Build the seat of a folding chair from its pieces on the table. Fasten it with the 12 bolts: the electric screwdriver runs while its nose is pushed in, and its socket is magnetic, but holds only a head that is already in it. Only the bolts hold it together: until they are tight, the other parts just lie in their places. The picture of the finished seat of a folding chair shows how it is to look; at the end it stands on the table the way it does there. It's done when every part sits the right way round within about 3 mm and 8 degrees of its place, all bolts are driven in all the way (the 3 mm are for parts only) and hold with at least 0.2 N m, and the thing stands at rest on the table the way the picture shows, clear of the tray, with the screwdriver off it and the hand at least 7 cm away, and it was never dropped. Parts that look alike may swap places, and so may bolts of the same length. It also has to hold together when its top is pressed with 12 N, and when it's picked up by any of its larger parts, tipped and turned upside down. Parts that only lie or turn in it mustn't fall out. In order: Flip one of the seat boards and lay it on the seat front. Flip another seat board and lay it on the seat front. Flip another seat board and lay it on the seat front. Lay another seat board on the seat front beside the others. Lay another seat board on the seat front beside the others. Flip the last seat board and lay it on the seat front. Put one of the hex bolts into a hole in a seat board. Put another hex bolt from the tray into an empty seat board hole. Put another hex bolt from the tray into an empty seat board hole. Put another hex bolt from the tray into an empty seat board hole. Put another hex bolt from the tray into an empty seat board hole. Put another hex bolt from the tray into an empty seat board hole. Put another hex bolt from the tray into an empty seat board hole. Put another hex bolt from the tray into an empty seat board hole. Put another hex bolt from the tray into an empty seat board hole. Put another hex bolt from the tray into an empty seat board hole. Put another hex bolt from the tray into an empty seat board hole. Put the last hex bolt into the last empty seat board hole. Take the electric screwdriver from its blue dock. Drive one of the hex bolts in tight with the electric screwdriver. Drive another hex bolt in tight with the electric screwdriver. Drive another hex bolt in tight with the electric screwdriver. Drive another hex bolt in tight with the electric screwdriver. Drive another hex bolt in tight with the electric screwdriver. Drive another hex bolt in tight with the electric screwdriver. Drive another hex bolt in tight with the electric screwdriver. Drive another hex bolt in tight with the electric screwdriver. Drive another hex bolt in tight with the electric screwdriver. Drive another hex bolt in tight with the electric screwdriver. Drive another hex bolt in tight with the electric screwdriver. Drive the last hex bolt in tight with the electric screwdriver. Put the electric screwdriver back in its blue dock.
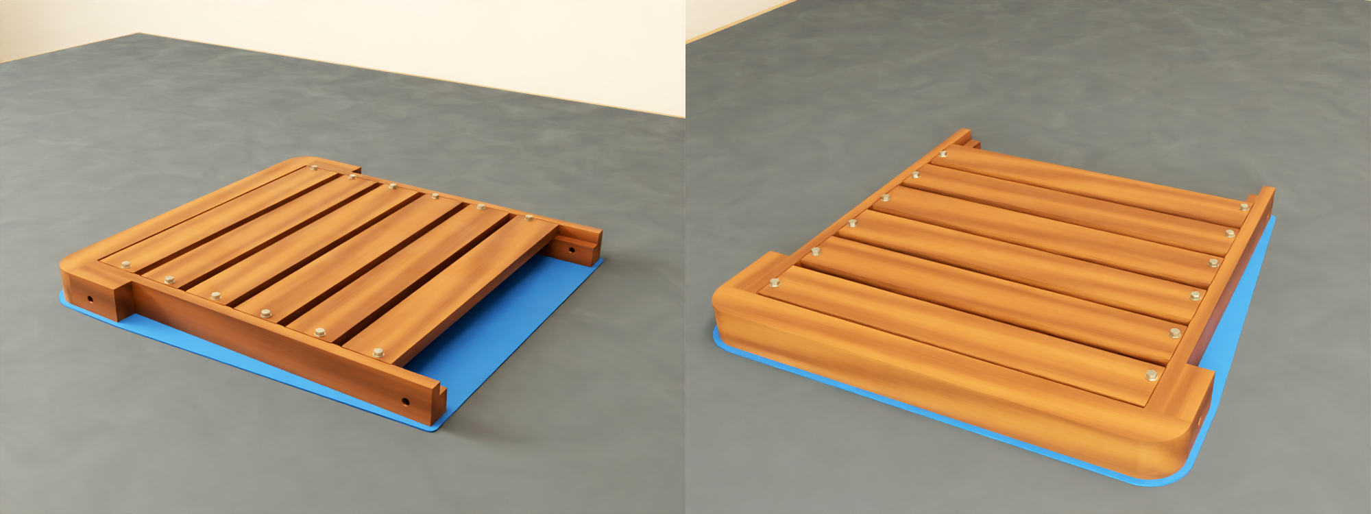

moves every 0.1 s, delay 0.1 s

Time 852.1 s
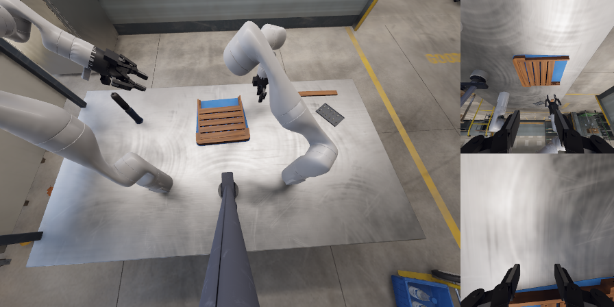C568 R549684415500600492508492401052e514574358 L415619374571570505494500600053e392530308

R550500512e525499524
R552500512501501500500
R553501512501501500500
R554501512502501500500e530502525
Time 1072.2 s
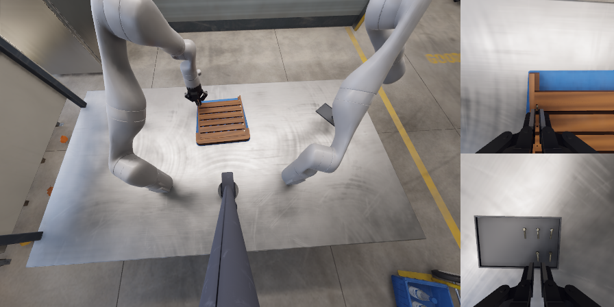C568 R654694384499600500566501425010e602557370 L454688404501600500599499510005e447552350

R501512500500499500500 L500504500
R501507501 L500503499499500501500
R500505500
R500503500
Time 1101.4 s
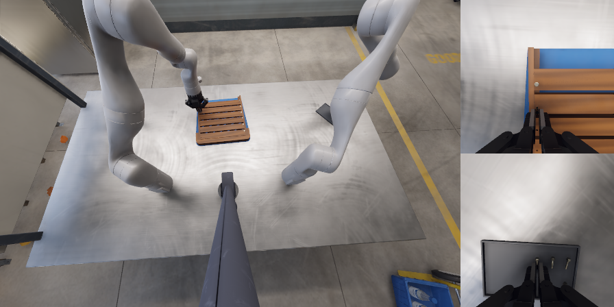C568 R658696394499600500568501427002e603562375 L455690394500600499599500511005e447549346

R490469499500494502500 L500502500500500500506
R479472499501489504500
R466479498501482507500e490481482
R455484496502476509500
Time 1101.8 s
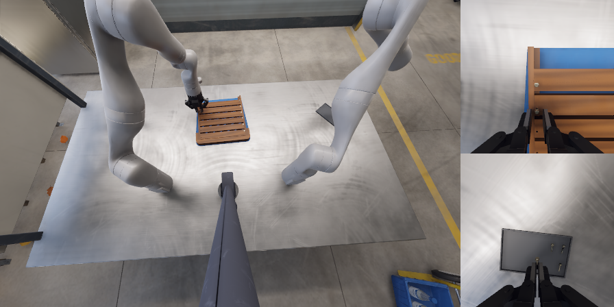C568 R654685394496600501574503433002e600556369 L455690394500600499599500511011e447549346

R450487495502474510500 L500497500
R451486495502473510500 L501492500
R450487496503473510500 L506484498500500499500
R450487496505473510500 L514477495500500497500
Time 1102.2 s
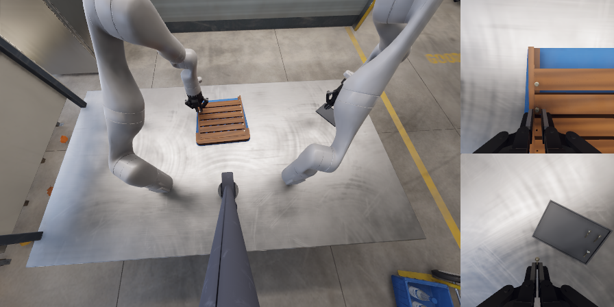C568 R634678392483599500592516465002e597548361 L455689394500600499599500511012e447548345

R449487496507474510500e495487482 L526472492501501493500
R450486495507474510500 L537470489501501491500
R449485494508474511500 L544470486500501490500
R450485494508474511500 L546471484500501489500
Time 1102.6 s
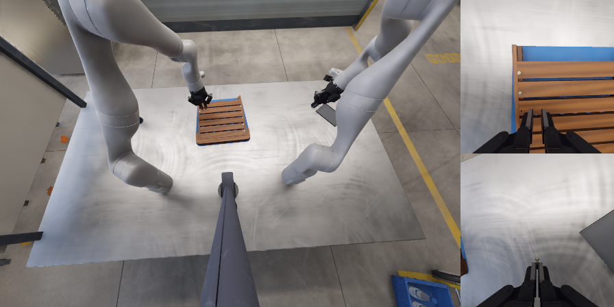C568 R609672390468595499594532510002e594540350 L468676390511599500599489510012e443541335

R450486494509475511500 L546471484501501488500
R448487495510476511500 L546472484501501488500
R448486496512476511500 L546471485501501488500
R448486495513476511500 L546471485500501488500
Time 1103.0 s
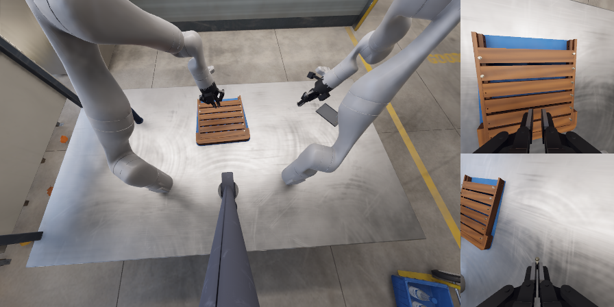C568 R588666387455589498577541548002e594537344 L488664383527596501596473508012e439536327

R450485495514477511500 L546470486500501488500
R450485495514477511500 L546470485501501488500e497494485
R450485495515478511500 L544469485501501489500
R450485496516479511500 L542471485501501489500
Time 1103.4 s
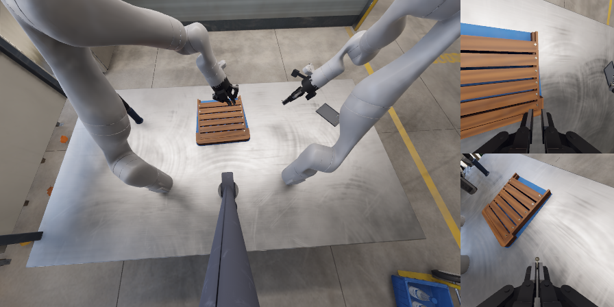C568 R569661385444583497552538576002e593535340 L505653377541591502591459507012e438534323

R451485497517479511500 L534477488501501491500
R451485496518480511500e497499499 L525484491501501493500
R452487496518481511500 L514491496500500496500
R453488496517482511500
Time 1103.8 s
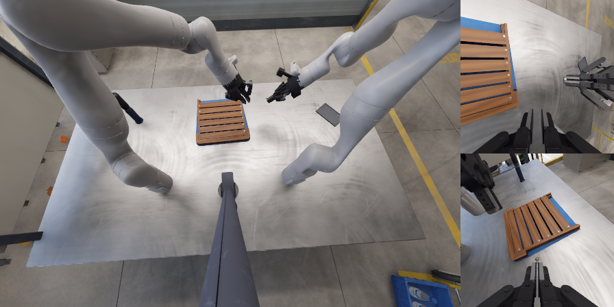C568 R545654383431573497516519597002e592534338 L520642372553585503585447505012e437532318

R461490496514485509500
R473493496510489507500
R485496498506494504500
hold
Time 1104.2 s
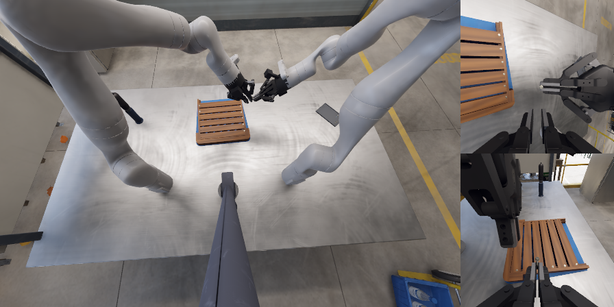C568 R530650381425565495495501600002e592534339 L521642372553585502584447505012e436532318

hold
hold
R500500501
hold
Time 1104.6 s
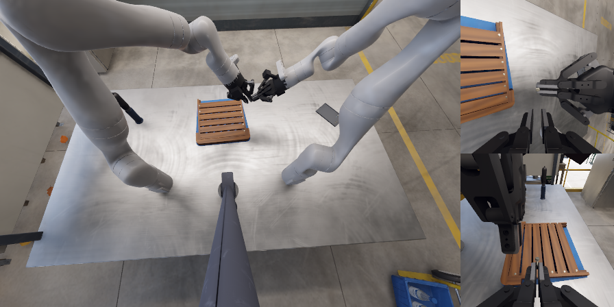C568 R530650381424565495494500600002e592535339 L521642372553585502584447505012e436532319

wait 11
L500500502
L501502508
L502505515
L504508517
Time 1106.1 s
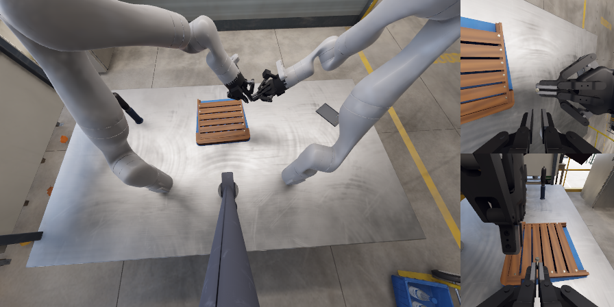C568 R529650382424565495494500600002e592535339 L521642374553585503584447505012e438533321

L506508515
L505507509
L503505503
L501502500
